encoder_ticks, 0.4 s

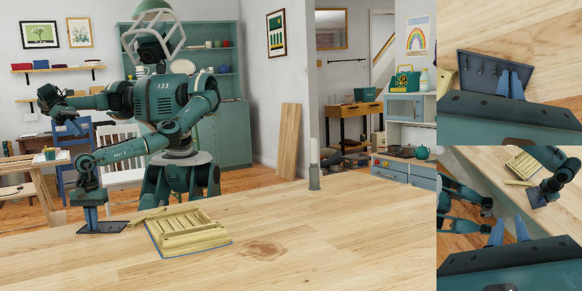R joints 87 71 -75 120 -59 70 -56, 375 -172 294, 0 64 -77, 97 17 15, 24. L joints 66 -3 -72 38 60 -82 -125, 573 17 17, 0 0 -100, 26 -97 0, 6. Torso joints 383. Base. Camera 1508 897 447, -90 -40 -16, -39 92 -8
3035,2859,1195,3417,1382,2850,1414,24,2794,2010,1230,2480,2732,1115,623,6,383,0,0,2048

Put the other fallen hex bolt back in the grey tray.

3034,2858,1195,3416,1382,2850,1413,24,2791,2005,1229,2468,2730,1122,617,0,383,0,0,2048
